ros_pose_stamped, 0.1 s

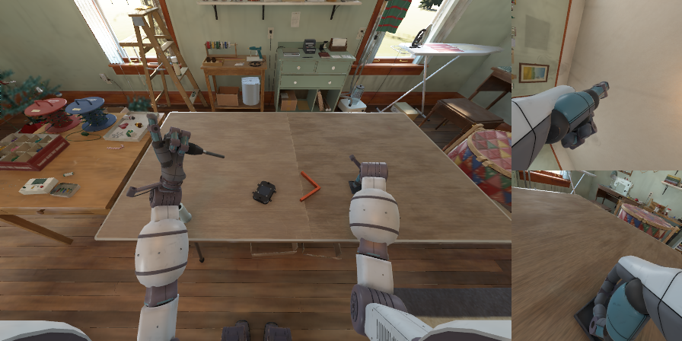R 671 -527 769, 17 10 -98, 35 -93 -4, 0, tips 24 50 132, 28 67 134, 8 54 83. L 496 181 1218, -29 -64 71, -91 -4 -41, 0, tips 87 -116 98, 31 -47 93, 7 -45 86. Base. Head 0 50. Camera 161 0 1492, 64 0 -77, 0 -100 0
right_pose: {position: {x: 0.6709, y: -0.5272, z: 0.7687}, orientation: {x: -0.979, y: -0.177, z: -0.091, w: 0.035}}
right_gripper: {position: 0.0000}
right_thumb: {thumb_x: 0.0244, thumb_y: 0.0501, thumb_z: 0.1318}
right_index: {index_x: 0.0277, index_y: 0.0669, index_z: 0.1339}
right_middle: {middle_x: 0.0085, middle_y: 0.0544, middle_z: 0.0833}
left_pose: {position: {x: 0.4960, y: 0.1808, z: 1.2177}, orientation: {x: 0.095, y: -0.368, z: 0.715, w: 0.586}}
left_gripper: {position: 0.0000}
left_thumb: {thumb_x: 0.0870, thumb_y: -0.1161, thumb_z: 0.0978}
left_index: {index_x: 0.0309, index_y: -0.0474, index_z: 0.0929}
left_middle: {middle_x: 0.0068, middle_y: -0.0449, middle_z: 0.0857}
base: {forward: 0.0000, left: 0.0000, turn_left: 0.000}
head: {pan: 0.000, tilt: 0.874}

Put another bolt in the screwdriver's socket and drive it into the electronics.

right_pose: {position: {x: 0.6709, y: -0.5272, z: 0.7707}, orientation: {x: -0.979, y: -0.177, z: -0.091, w: 0.035}}
right_gripper: {position: 0.0005}
right_thumb: {thumb_x: 0.0246, thumb_y: 0.0511, thumb_z: 0.1310}
right_index: {index_x: 0.0278, index_y: 0.0656, index_z: 0.1332}
right_middle: {middle_x: 0.0085, middle_y: 0.0544, middle_z: 0.0834}
left_pose: {position: {x: 0.4956, y: 0.1805, z: 1.2185}, orientation: {x: 0.095, y: -0.370, z: 0.715, w: 0.585}}
left_thumb: {thumb_x: 0.0833, thumb_y: -0.1180, thumb_z: 0.0982}
left_index: {index_x: 0.0317, index_y: -0.0477, index_z: 0.0882}
left_middle: {middle_x: 0.0068, middle_y: -0.0466, middle_z: 0.0817}
base: {forward: 0.0000, left: -0.0002, turn_left: 0.000}
head: {pan: 0.002, tilt: 0.876}
